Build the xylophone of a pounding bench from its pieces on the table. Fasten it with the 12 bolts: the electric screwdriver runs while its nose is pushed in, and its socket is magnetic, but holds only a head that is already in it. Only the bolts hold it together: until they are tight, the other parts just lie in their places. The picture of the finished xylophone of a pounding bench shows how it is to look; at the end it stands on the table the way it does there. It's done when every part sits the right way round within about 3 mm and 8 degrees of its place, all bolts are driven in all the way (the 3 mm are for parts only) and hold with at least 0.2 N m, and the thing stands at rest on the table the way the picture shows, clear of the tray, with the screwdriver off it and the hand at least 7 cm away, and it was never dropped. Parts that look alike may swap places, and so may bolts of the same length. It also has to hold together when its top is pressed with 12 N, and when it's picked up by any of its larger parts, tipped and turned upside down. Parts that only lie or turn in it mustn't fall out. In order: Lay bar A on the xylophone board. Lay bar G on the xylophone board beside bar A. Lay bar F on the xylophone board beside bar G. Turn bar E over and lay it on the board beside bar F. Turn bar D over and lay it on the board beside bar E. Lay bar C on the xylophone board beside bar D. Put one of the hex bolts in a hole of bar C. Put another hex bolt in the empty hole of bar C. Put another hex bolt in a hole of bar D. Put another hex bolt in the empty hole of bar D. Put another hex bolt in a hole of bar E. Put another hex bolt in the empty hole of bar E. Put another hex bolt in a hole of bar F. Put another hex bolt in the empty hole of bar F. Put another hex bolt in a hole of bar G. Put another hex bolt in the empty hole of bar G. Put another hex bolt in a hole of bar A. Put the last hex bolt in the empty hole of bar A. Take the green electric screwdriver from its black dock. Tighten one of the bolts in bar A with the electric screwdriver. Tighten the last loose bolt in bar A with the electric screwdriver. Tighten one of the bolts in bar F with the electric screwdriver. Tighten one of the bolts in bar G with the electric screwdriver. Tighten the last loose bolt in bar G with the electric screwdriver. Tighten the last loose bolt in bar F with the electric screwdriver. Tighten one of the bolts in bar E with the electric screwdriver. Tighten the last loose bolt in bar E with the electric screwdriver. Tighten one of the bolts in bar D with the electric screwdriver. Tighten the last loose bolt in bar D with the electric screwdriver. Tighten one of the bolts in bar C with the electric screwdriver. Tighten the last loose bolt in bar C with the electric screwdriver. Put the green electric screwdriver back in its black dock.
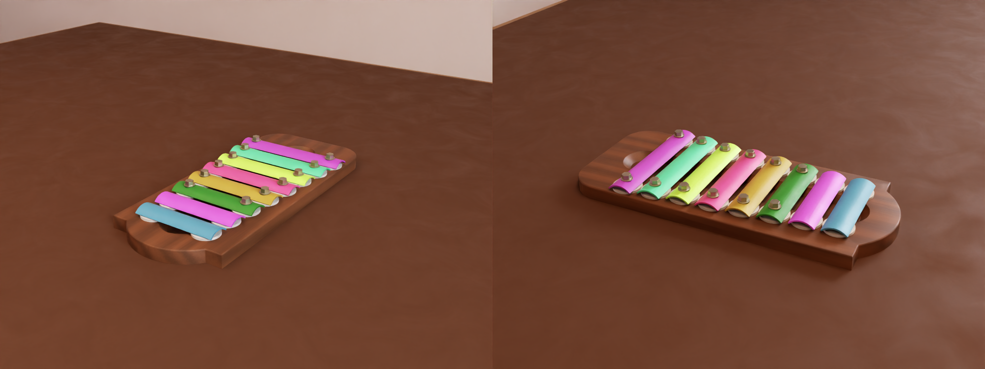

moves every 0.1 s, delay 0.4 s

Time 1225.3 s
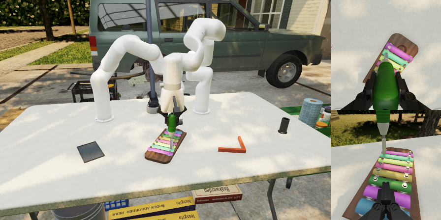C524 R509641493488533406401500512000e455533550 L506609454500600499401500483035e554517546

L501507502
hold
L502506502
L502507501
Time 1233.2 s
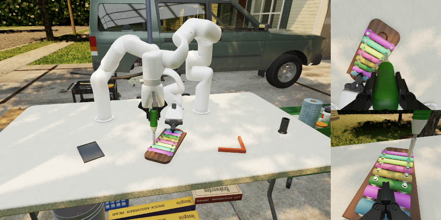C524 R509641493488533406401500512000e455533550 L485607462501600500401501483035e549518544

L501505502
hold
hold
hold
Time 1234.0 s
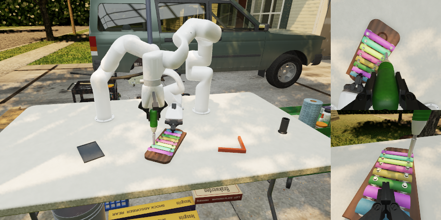C524 R509641493488533406401500512000e455533550 L485607462501600499401501483035e549518545

hold
L501505501
L501506501
L501506502
L501507503
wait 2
L503507501
L501507502
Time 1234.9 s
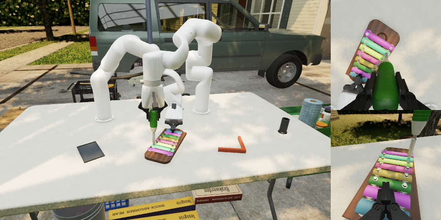C524 R509641493488533406401500512000e455533550 L485607462500600498401500483035e549518545

L501504501
hold
hold
hold
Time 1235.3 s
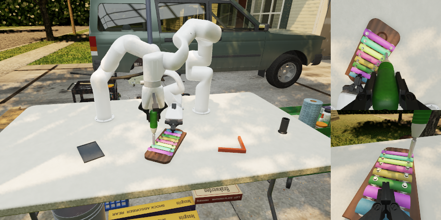C524 R509641493488533406401500512000e455533550 L485608463500600499401500483035e549518545

hold
hold
L502505502
L502506502
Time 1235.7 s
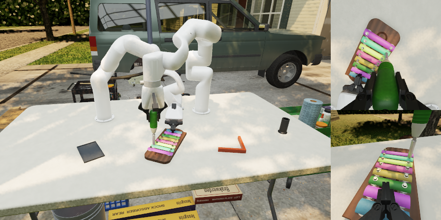C524 R509641493488533406401500512000e455533550 L485608462501600499401500483035e549518545

L502507501
L501507501
hold
L501507502
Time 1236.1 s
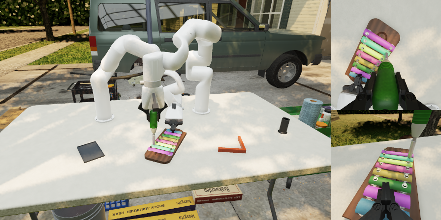C524 R509641493488533406401500512000e455533550 L485608463500600499401500483035e549518545

hold
L502507502
L502507502
hold
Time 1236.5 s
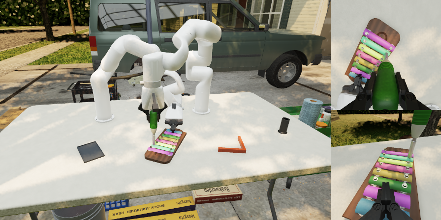C524 R509641493488533406401500512000e455533550 L485609462501600499401501483035e549518544

L502507501
hold
L502507502
L502508502
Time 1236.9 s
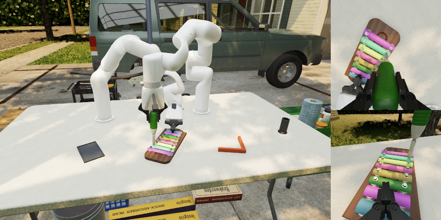C524 R509641493488533406401500512000e455533550 L485609462501600499401500483035e549518544

hold
hold
hold
hold
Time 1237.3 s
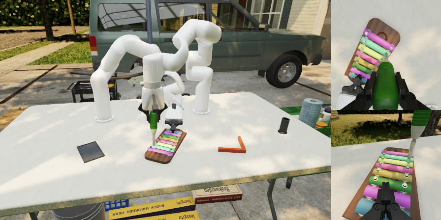C524 R509641493488533406401500512000e455533550 L485610462501600499401500483035e549518544

L502508502
hold
hold
hold
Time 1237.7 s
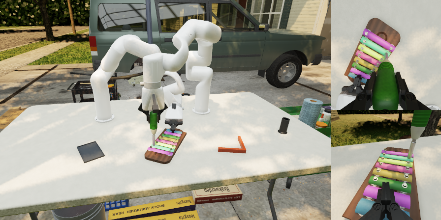C524 R509641493488533406401500512000e455533550 L485610462501600499401500483035e548518544

L502508502
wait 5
Le495500501
hold
hold
hold
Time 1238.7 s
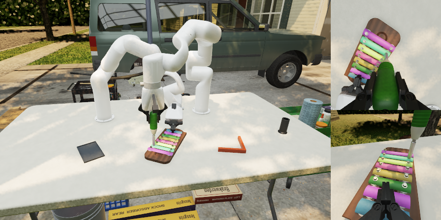C524 R509641493488533406401500512000e455533550 L485610462501600499401501483035e548518544

hold
hold
hold
hold
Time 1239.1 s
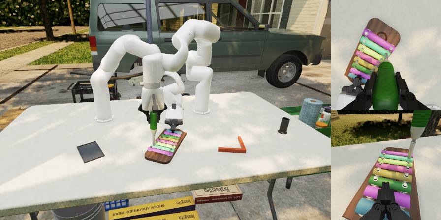C524 R509641493488533406401500512000e455533550 L485610462501600499401501483035e547518545

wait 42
L502507502
L502504502
L502500502
L502496502
L501492501
L500489499
L499487496
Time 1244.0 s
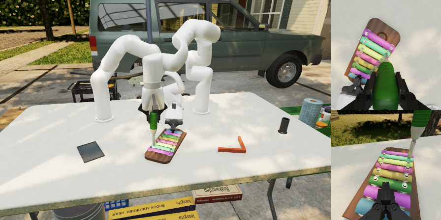C524 R510641493488533406401500512000e455533550 L485610462501600499401500483035e547518545

L495492490
L491496485
L492498486
L494498490
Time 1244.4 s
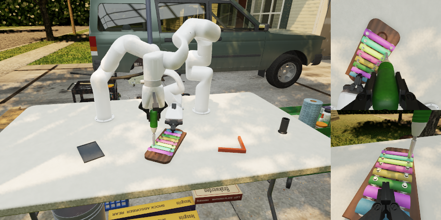C524 R510641493488533406401500512000e455533550 L485607462501600499401501483035e548518546

L497497494
hold
L500499500
hold
